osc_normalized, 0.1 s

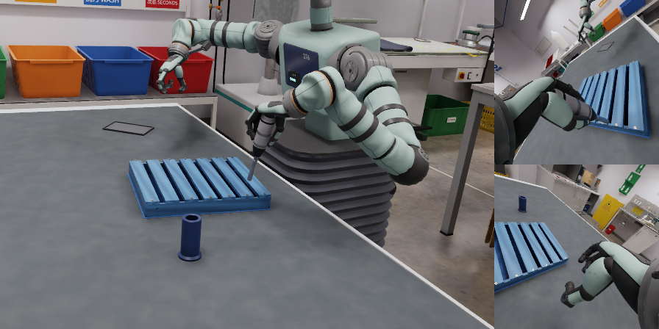R 472 -109 201, -9 31 -95, 93 36 3, 28, tips 12 11 91, 13 68 92, 5 37 62. L 413 307 198, 7 -26 -96, -56 79 -25, 26, tips 10 -17 104, 20 -54 105, 5 -57 106. Base. Camera 1020 1331 567, -46 -82 -35, -88 46 9

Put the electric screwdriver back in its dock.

[0.035, -0.131, 0.022, -0.066, -0.030, 0.005, 0.31, 0.000, 0.000, 0.000, 0.000, 0.000, 0.000, 0.000, 0.000, 0.000, 0.069, -0.045, 0.019, 0.046, 0.022, 0.095, 0.73, 0.000, 0.000, 0.000, 0.000, 0.000, 0.000, 0.000, 0.000, 0.000, 0.000, 0.000, 0.000]
